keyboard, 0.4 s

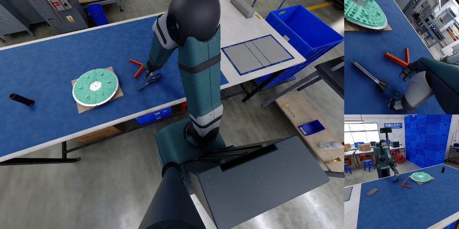R -144 629 526, 6 100 4, -61 0 79, 57, tips 15 11 124, 21 83 125, 4 83 125. Base. Camera 697, 0 93 36, 100 0 0

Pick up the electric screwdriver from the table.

> a1 f4
